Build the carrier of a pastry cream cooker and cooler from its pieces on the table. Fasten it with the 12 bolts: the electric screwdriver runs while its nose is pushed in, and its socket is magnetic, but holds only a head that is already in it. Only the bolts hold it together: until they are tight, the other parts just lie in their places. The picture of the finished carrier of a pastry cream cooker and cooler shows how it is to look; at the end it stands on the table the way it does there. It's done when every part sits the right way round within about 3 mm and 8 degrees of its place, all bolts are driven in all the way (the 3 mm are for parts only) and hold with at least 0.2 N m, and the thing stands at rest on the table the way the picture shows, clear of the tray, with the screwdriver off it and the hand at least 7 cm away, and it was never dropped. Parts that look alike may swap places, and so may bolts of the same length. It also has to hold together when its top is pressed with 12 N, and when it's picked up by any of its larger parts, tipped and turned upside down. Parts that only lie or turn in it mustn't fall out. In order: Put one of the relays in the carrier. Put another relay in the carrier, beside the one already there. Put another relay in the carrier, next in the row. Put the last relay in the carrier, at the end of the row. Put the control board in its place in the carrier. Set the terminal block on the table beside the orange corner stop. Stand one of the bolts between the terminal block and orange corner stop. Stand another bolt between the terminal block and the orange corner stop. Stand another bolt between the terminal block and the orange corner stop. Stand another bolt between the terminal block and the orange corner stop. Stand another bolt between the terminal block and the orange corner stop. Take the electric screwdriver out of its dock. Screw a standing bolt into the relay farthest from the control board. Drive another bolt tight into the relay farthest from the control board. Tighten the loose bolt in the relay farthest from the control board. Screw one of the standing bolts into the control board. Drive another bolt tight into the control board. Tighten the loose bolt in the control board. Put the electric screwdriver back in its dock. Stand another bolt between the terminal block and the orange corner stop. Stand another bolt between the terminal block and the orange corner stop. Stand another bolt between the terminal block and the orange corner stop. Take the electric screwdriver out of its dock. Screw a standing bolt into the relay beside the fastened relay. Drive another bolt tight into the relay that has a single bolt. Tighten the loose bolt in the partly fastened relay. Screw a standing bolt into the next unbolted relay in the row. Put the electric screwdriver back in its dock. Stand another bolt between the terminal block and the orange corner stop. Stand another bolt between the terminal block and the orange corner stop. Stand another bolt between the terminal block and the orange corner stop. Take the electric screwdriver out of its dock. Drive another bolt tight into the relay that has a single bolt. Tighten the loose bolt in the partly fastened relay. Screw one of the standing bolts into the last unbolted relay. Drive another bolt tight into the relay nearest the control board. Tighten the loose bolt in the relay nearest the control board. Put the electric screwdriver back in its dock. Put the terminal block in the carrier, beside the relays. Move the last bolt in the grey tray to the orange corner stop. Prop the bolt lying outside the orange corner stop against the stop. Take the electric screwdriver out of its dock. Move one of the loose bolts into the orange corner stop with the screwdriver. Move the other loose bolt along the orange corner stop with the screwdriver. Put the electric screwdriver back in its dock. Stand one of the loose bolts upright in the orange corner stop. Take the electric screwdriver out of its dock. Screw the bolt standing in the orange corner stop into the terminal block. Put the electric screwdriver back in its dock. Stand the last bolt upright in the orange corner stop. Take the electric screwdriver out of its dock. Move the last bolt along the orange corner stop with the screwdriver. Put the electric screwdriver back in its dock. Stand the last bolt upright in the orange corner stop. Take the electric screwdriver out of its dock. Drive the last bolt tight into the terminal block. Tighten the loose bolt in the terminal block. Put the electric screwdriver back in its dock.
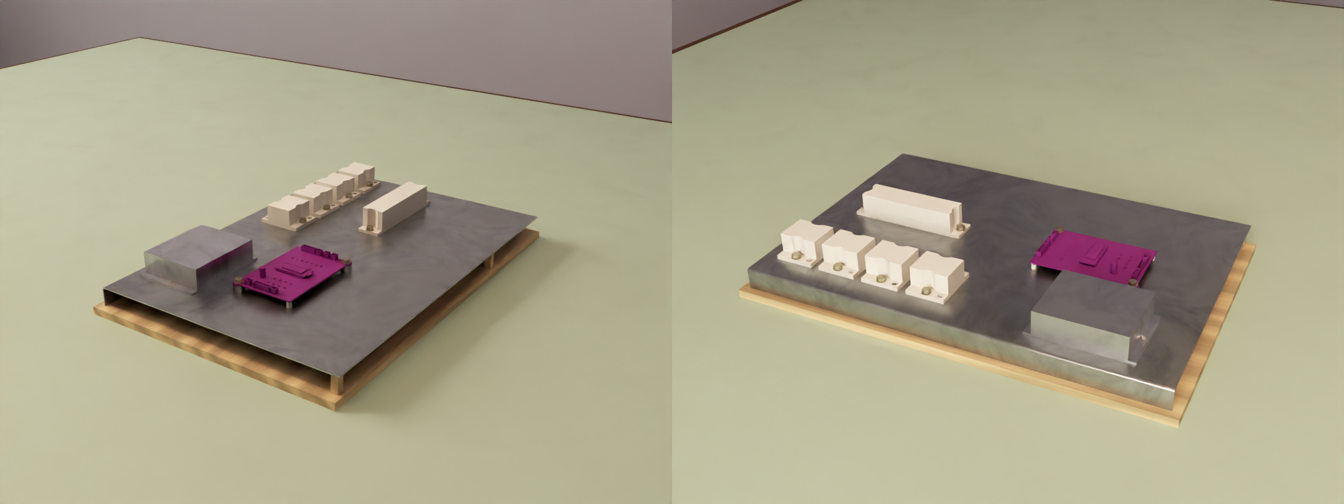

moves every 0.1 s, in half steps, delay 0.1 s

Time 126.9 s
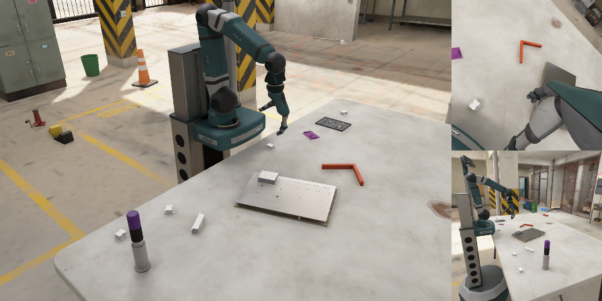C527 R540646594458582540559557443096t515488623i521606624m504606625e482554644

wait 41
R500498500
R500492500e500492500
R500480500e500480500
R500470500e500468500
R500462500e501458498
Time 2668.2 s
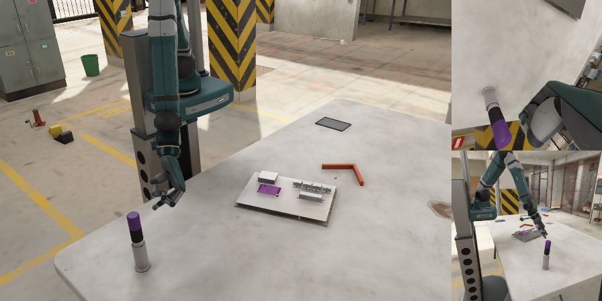C527 R450648463443553437577561482000t521544580i518547624m506544575e458521538

R597516515498502480500
R600516515498500480500
R602520519498500480500
R601522521499500479500
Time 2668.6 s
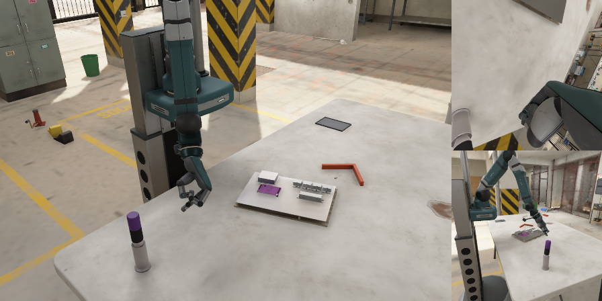C527 R473652466451559436585548480000t521544580i518548624m506544575e469523536

R600520524499500479500
R600520527501500478500
R598520532502500480500
R598520535504500479500
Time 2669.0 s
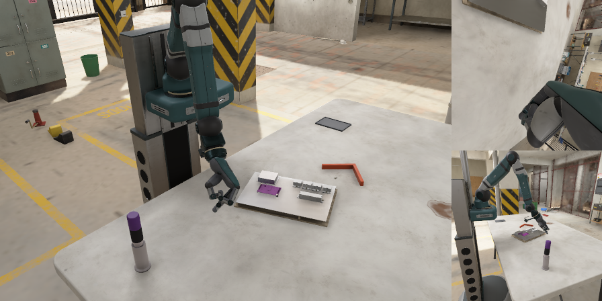C527 R494657471460567437591535479000t521544580i518548624m506544575e479527536

R597516538504500479500
R595514539505498481500
R593518543505498481500
R592520545507500480500
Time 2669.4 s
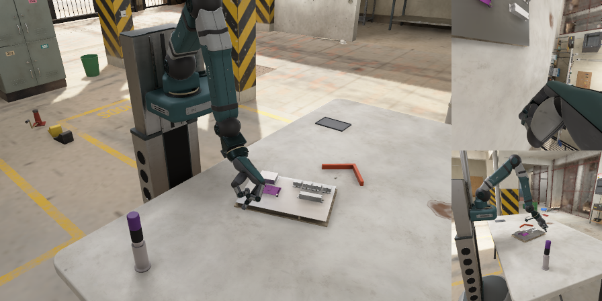C527 R514661479471574439596522480000t521544580i518548624m506544575e490530537

R591518548507500480500
R590516549507498480500
R587518553509498480500
R584518555510498482500
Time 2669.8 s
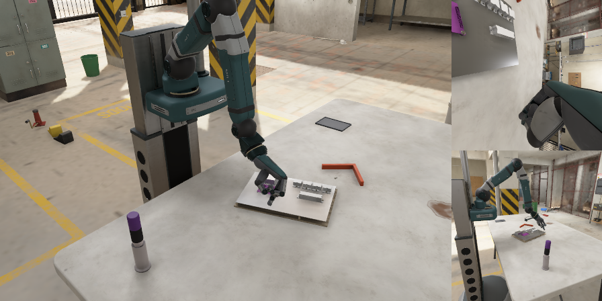C527 R531664488481580443598510481000t521544580i518548624m506544575e497533540

R580518557510498482500
R580516560512500481500
R579518562512500481500
R577518564512498481500
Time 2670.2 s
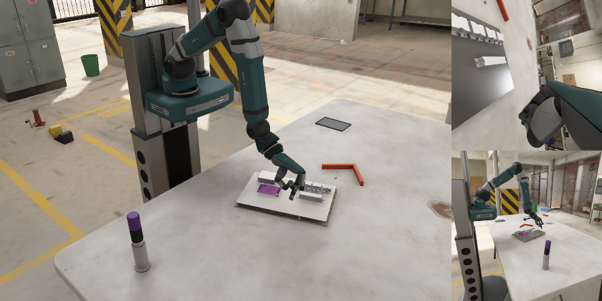C527 R550669501493587450598497482000t521544580i518548624m506544575e509538545

R578520568513498483500
R574520570516498484500
R572520571516498484500
R569518573516498484500
